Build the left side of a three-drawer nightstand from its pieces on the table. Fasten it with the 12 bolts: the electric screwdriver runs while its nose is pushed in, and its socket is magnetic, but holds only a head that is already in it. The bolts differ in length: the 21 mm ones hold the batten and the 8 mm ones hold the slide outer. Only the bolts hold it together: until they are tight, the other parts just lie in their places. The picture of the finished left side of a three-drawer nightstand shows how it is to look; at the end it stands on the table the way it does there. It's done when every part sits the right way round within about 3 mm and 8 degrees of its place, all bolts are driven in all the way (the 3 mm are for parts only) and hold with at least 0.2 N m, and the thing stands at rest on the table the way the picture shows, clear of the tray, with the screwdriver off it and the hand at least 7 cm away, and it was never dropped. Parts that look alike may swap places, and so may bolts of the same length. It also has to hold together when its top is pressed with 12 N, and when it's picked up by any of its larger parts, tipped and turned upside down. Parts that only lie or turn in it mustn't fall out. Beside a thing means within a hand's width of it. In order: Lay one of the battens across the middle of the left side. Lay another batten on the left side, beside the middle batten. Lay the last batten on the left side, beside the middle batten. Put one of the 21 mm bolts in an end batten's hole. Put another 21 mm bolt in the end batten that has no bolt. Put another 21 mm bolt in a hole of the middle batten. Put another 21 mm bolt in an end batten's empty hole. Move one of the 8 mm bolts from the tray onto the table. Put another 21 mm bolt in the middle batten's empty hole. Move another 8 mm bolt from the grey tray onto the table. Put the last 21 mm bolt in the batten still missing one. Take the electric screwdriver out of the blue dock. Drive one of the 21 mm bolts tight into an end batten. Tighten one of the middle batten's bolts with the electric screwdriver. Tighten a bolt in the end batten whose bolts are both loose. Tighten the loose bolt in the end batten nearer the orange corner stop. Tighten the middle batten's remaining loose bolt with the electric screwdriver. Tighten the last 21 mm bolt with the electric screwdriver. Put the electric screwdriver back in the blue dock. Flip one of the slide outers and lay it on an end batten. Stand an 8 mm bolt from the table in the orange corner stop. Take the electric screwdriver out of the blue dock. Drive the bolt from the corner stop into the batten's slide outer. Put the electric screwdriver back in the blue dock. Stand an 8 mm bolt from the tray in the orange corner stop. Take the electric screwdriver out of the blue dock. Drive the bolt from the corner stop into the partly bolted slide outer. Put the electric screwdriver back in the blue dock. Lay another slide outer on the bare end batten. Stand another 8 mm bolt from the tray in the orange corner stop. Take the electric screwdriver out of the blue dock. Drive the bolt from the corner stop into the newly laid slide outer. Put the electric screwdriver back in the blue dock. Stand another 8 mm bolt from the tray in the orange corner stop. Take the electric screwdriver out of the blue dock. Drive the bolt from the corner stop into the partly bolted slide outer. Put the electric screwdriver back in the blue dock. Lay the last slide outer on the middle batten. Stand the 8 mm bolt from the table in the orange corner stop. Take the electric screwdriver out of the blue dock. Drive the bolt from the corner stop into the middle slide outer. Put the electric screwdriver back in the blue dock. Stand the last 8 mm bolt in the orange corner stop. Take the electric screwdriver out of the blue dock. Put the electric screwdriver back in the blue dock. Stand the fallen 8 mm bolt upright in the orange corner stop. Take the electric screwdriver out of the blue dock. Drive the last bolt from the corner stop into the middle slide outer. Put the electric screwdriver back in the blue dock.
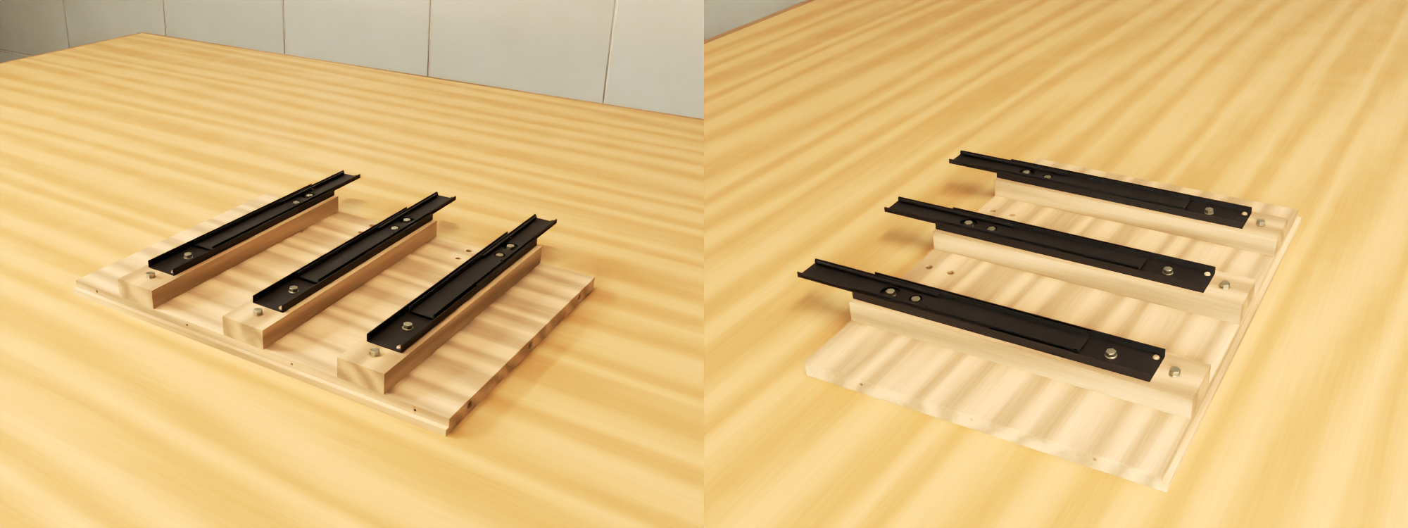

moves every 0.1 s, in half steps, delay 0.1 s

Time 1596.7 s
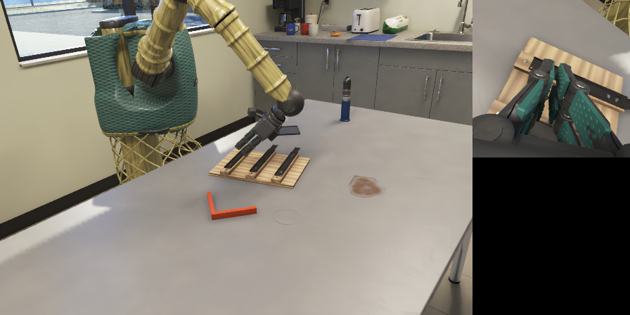C525 R497630546430570517524500597006e461498558

R466500404497436523500
R468502402495436521500e533504519
R470504403493436519500
R468504408491436520500e528496524
R471504411488434518500
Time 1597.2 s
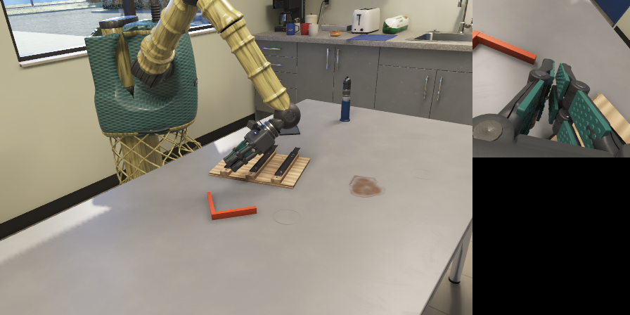C525 R487632516422552466461500592006e471501562

R471504413486434516500e526492529
R474502419484436514500
R477506425484438512500e530498526
R482508434486442512500
R486512445487448510500e528514514
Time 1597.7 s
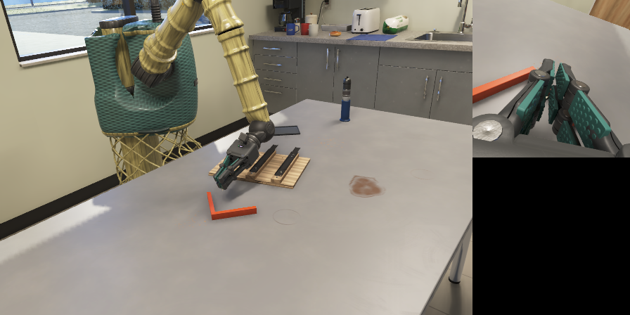C525 R479634494448535422417500555006e478501568

R492510461487456506500
R494506475488464504500
R498502484492474503500e510510499
R501500492496484501500
R499500496
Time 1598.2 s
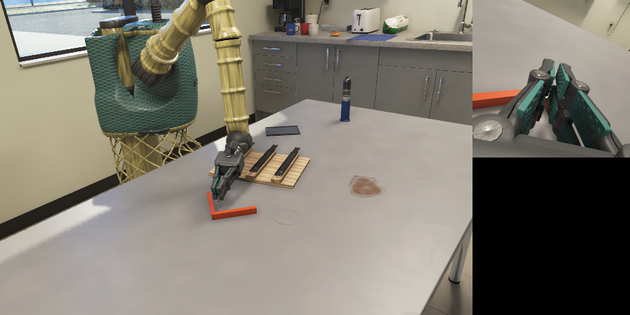C525 R477636486472527408404499529006e482505568

hold
R502498502
hold
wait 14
R498500500
R498500498498498500500
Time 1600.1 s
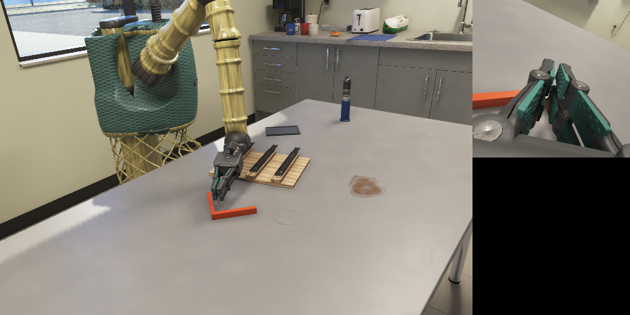C525 R477636486473527408404499528006e482505568

R497502494
R497504492
R497504492
R495504493
R497504492
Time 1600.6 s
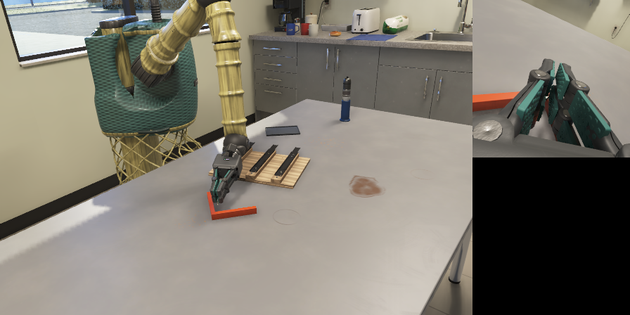C525 R477638484473526407404500528006e482506567

R499504492
R497502492
R497502494
R497502494
R497504496
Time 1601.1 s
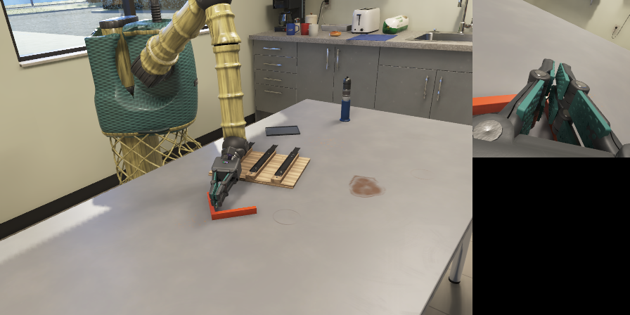C525 R476639482473526407404500528006e482508565

R500506498
R500506500
R500506502
R500504502
R500502500
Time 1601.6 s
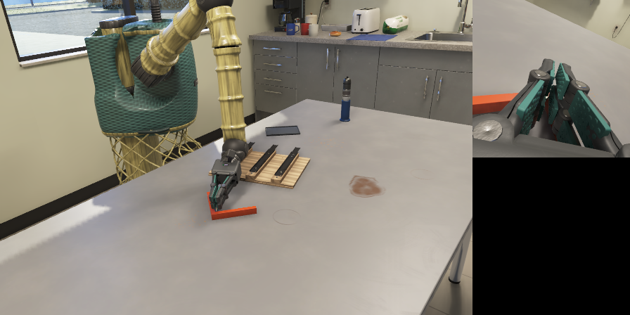C525 R476641481473526407404499528006e483510565

R500502500
R500502502
R500502502
R500502502e495504493
R500504500
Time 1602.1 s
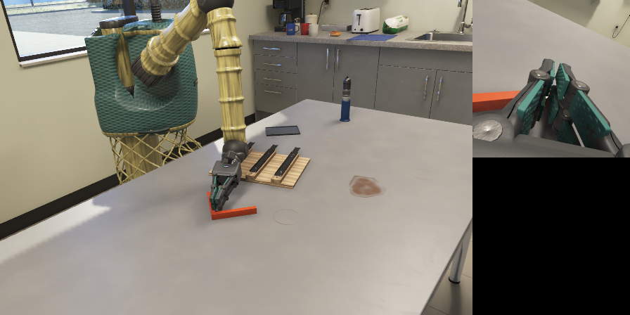C525 R476642481473526407404499528006e483511564

R500504500
R500498500
hold
hold
hold
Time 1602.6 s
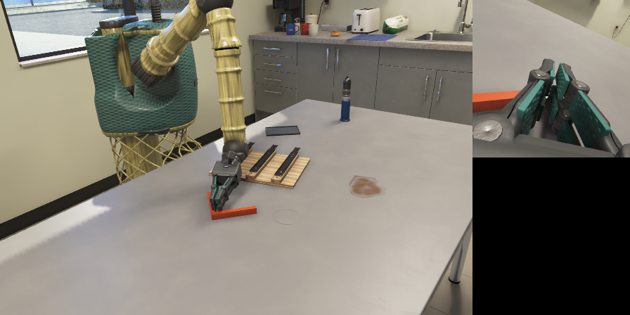C525 R476642481473526407404500528006e483510564

hold
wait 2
R500494502
hold
hold
R500498500
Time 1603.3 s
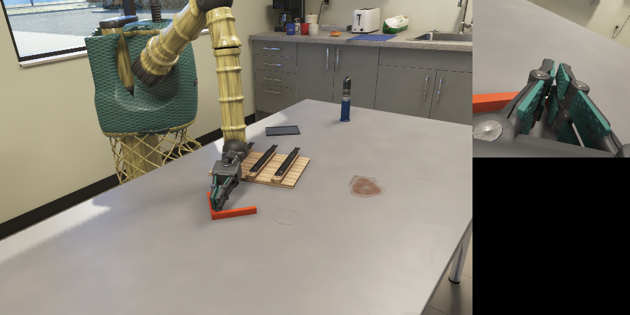C525 R476641481473526407404500528006e482510564

hold
hold
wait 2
R498498502
hold
R498498500
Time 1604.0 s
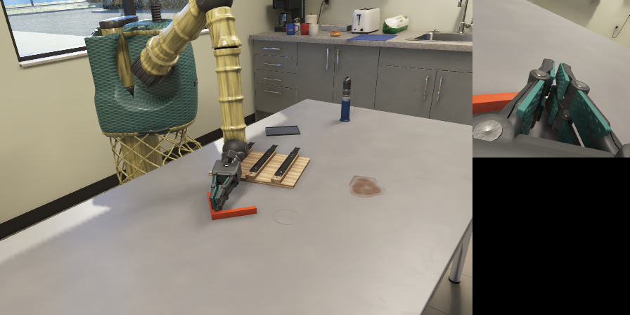C525 R476641481473526407404500528006e482510564

R498498500
R496500501
hold
R496498501
hold
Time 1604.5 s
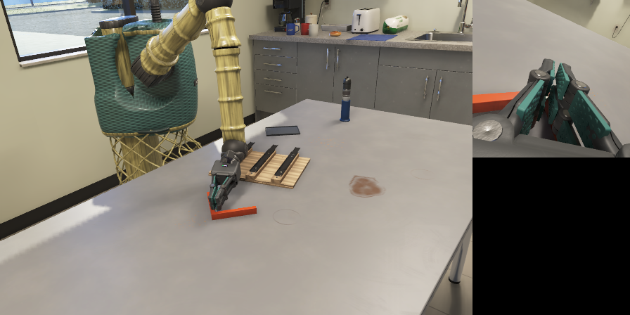C525 R475641481473526407404499528006e482510564

R498498500
R496498501
R496498501
R494498501
R494498501
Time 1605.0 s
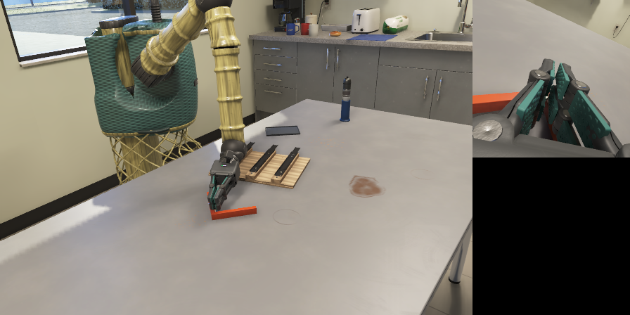C525 R475641481474526407404500527006e482509564

R500498502
hold
hold
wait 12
R500500500
hold
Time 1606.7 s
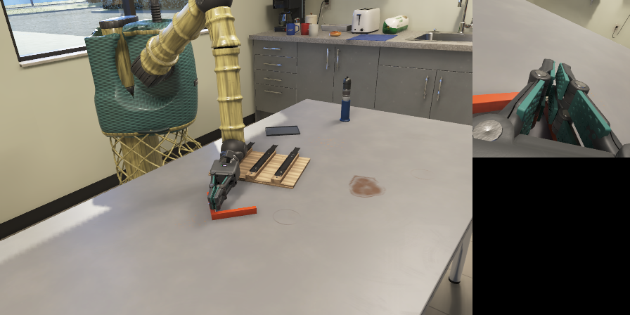C525 R475641481473526407404500528005e482509564

hold
R500498498
hold
R502498498
R501500496
hold
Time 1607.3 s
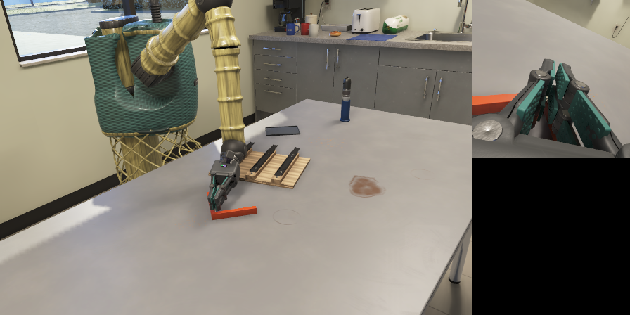C525 R475641480473526407404500528005e482510564

R500498498
R500498500
hold
hold
hold
hold
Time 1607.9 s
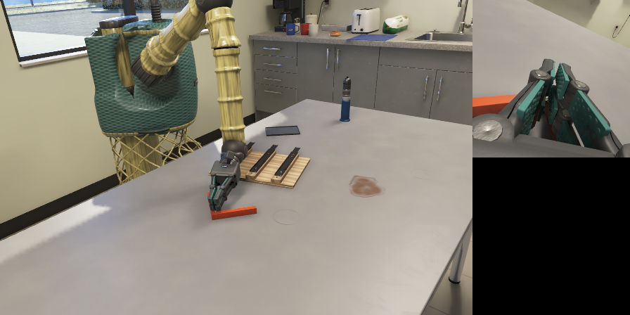C525 R475641480473526407404500527005e482510564

hold
hold
R498498500
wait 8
R498500500
hold
hold
hold
R498502500
hold
R500498500
R498498500
hold
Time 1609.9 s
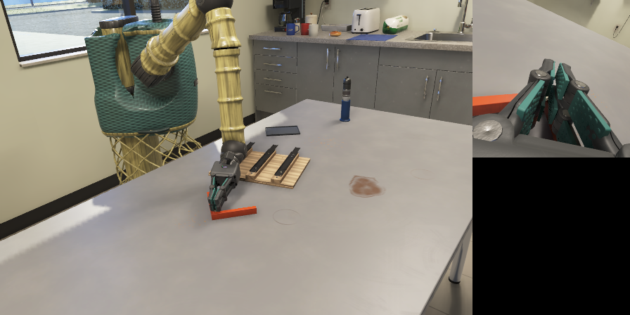C525 R475641480473526407404500528005e482510564

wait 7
R498498500
hold
hold
R498500500
hold
R498502502
hold
hold
R498500500
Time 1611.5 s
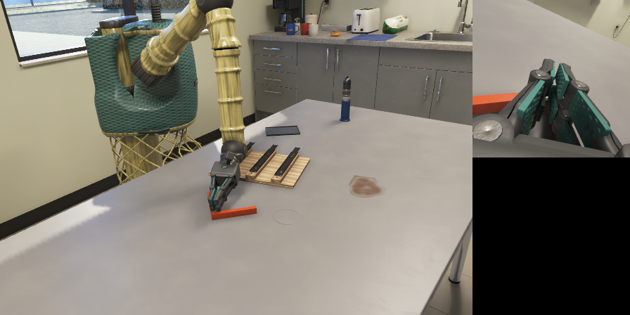C525 R475642480473526407404500527005e483510564

hold
hold
R498502500
hold
R500498500
hold
hold
R498498502
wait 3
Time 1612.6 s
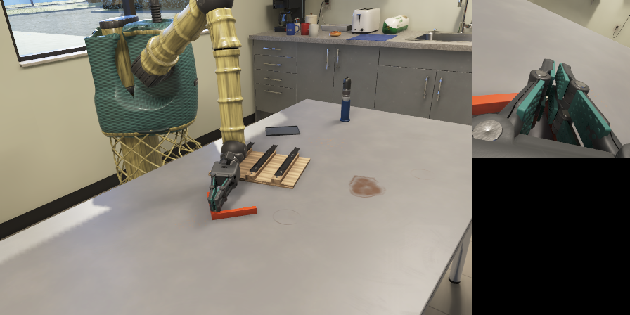C525 R475642480473526407404500527005e483510564

R498500500500500500514
R498500500500500500503
R498498500500500500505
hold
R502498502
hold
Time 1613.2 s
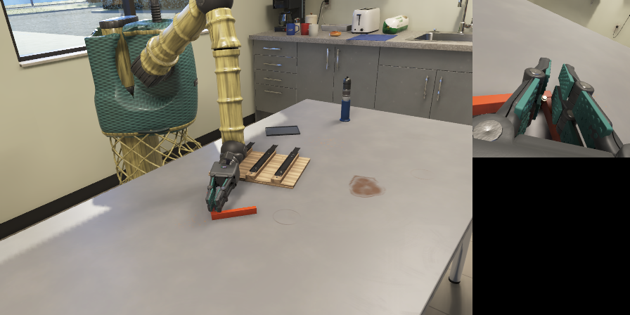C525 R474642480473526407404500527014e483510564

hold
hold
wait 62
R500494502
R500484502
R503472504502502500500
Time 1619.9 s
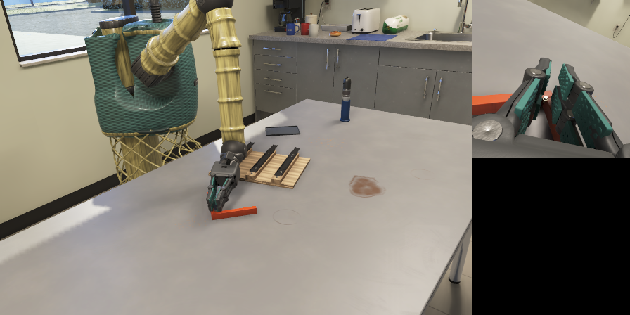C525 R475641480473526407404500527014e482509565

R505460507
R512448516504504499500e480450527
R518438524508506497500
R523432533510508497500
R532430542510510497505e471432551
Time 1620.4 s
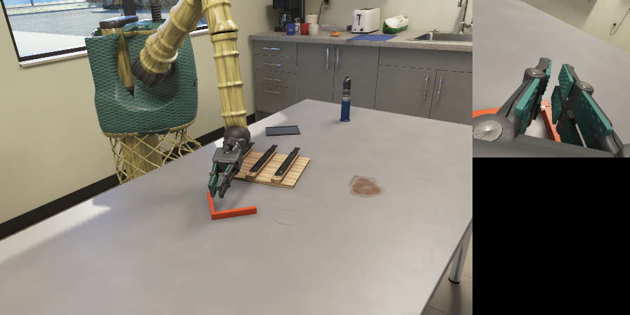C525 R478628484471531410405500531014e477495574

R542434553512512496500
R547438560513512494504e469438549
R552444567515512494500
R555450571515512494504e473454538
R557456575513512494500
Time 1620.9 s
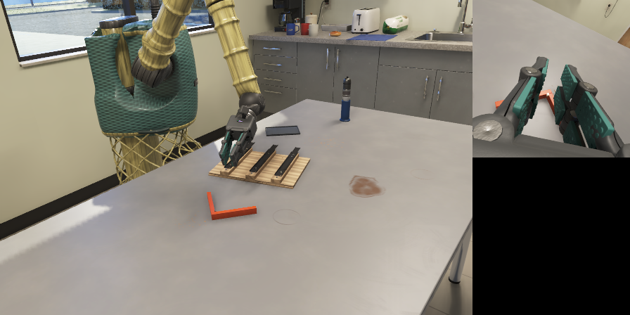C525 R490611500464543418409500540024e469479586

R558460579513512494503e478470529
R560462580515514494500
R560466578515514492504e482482517
R562470578513512492500
R564474582513512492504e498492514
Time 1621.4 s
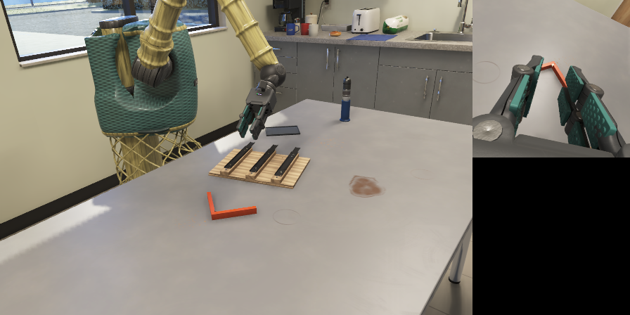C525 R506601521458556429414500551032e464472594

R569478583513512492500
R573480582513512492503e512500510
R571484583513512492500
R565486586513512492504e514504510
R561484586513512490500
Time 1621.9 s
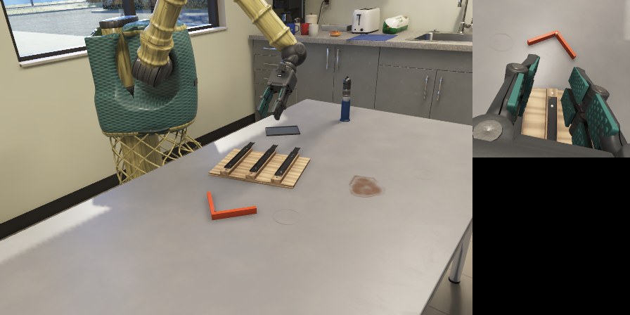C525 R523595542456566439419500559041e466471597

R565480586513512490503
R567482583513512490500e520506513
R564488580513512490504
R564492580513512490500
R567492583511512490503e530512514
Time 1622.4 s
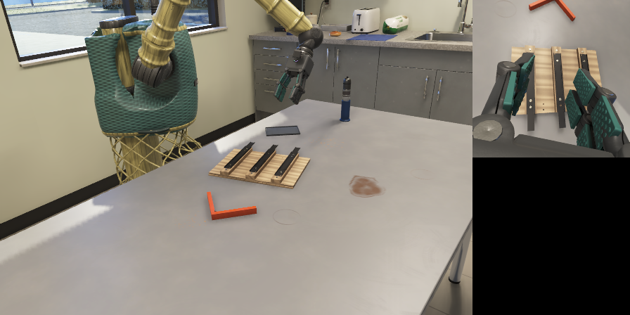C525 R541590567457577453427500568053e472473603

R571494587510512488500
R573496586510512488503
R571496585510512488500
R571496587510512488504e535520517
R569496587510510488500
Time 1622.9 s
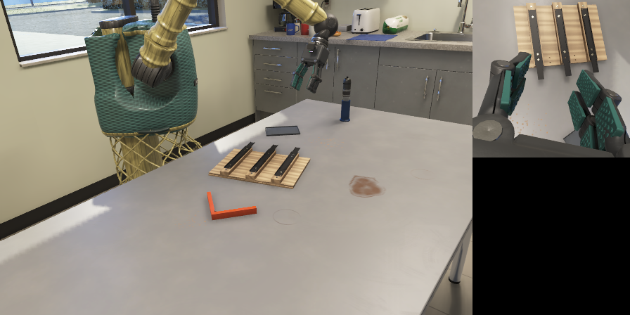C525 R559589588460584464434501575060e480476609

R567496585510510488500
R567496585510512486503
R567498587510512486505
R567500587510512486500
R567502587510512486500
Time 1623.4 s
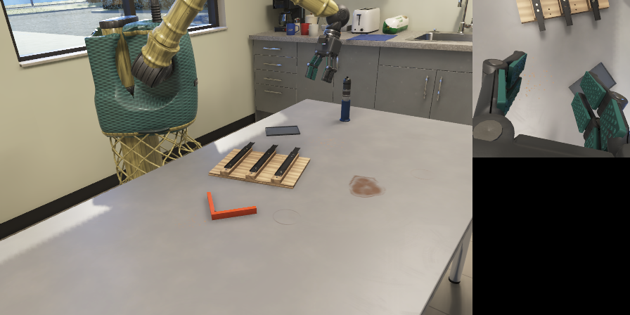C525 R579587614468592477443501582070e491482618

R567504587510512486500e536526525
R569506583510512486500
R568508581510514484500
R567510583508514483500
R567508585508514483500
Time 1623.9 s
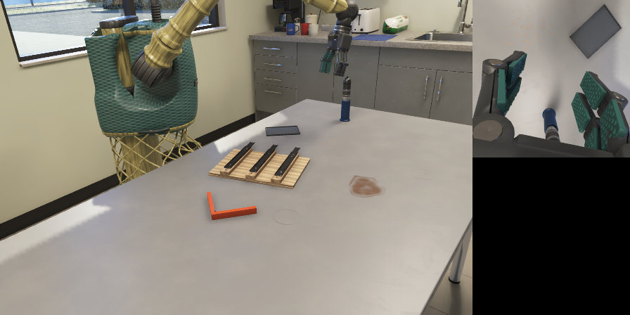C525 R597588637478597488453500588070e500488628

R569508585510514482500
R566512577510514482500
R558514566508514483500
R549512558506512483500
R539512545504510485500e516518514
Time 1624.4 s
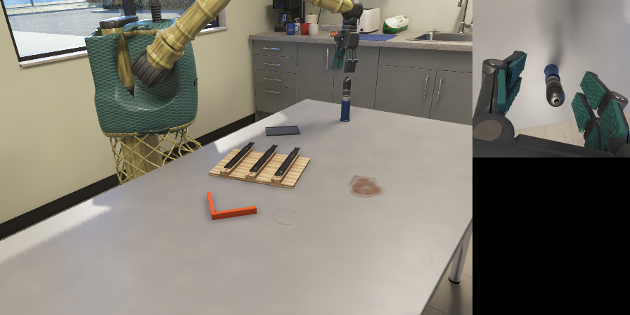C525 R614591658492600496465501593070e508495638

R529512532505508489500
R519510519505506491500
R508506511
hold
hold
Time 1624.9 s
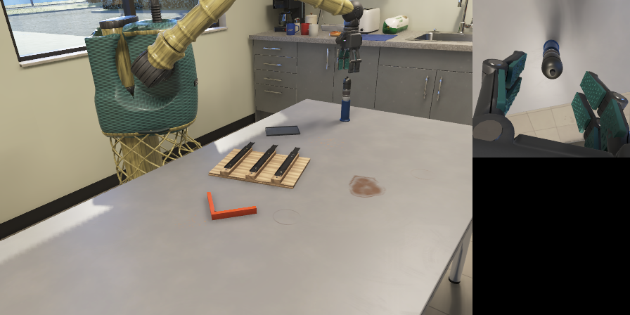C525 R620593664499600499470500595070e509497639

hold
hold
hold
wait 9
R500502500
R500508500
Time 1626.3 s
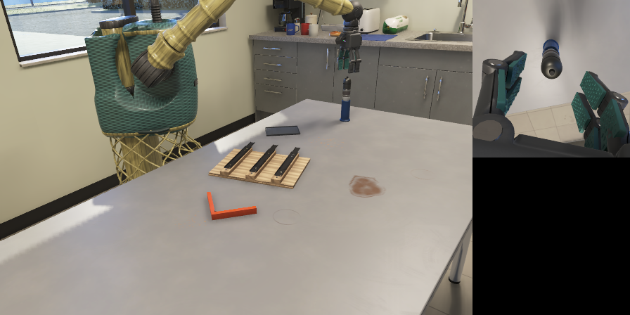C525 R620593664499600499470500595070e509497639

R498518500
R498530500
R498540502
R501550504
R501554504500500500492
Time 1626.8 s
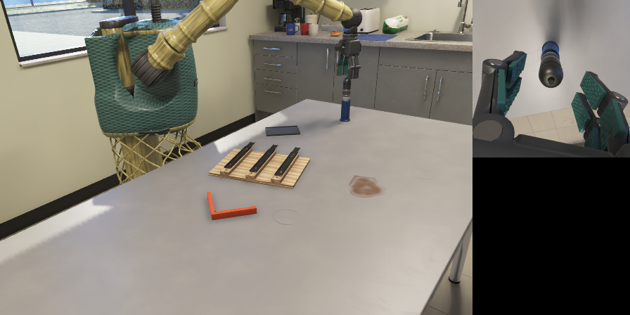C525 R620603665499600499470500595070e511500639

R500556500
R500550498500500500491
R498540498
R498530500
R498520500
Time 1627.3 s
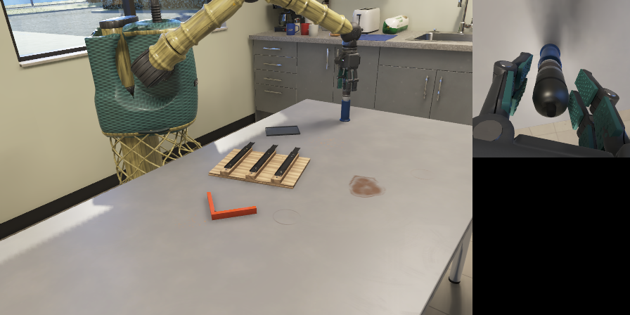C525 R620615664499600500469500595056e515505639

R500510500
R500504500
hold
hold
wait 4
R500498500500500500488
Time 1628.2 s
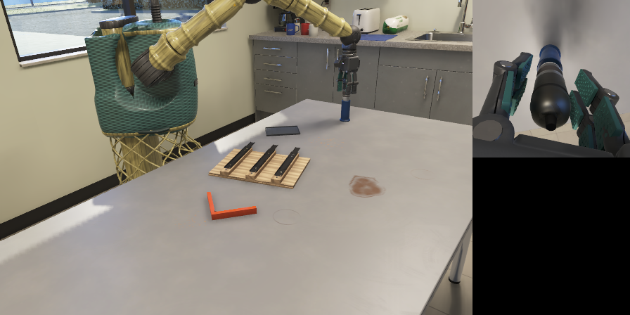C525 R620617664499600499470500595056e515506639

hold
hold
hold
R500500500500500500460
R500500500500500500460
